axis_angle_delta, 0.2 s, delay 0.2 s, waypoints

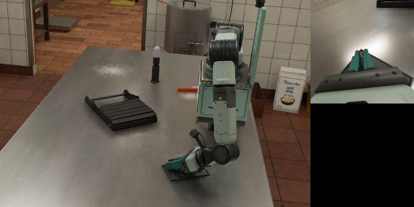R 177 415 21, 80 -33 -51, -38 -92 0, 13. Camera 143 1740 874, 7 -90 -42, -99 -11 6

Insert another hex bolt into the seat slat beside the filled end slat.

position: 0.0 0.0 -0.2; rotation: -0.01 0.34 -0.94 0.8; gripper: 0.5
